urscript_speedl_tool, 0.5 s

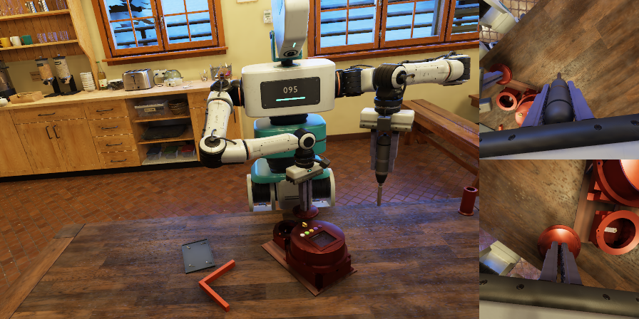R 175 634 984, 0 100 0, -86 0 -51, 7. L 375 430 846, 0 100 0, 85 0 -53, 36. Base. Camera 718, -4 40 92, 100 10 0

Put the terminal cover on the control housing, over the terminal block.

speedl(in_tool([0.069, 0.173, -0.097, 0.00, 0.00, 0.00]), a=5) # right
rq_move(255) # right
speedl(in_tool([0.000, 0.000, 0.000, 0.00, 0.00, 0.00]), a=5) # left
rq_move(255) # left
set_base([0.000, 0.000, 0.000])
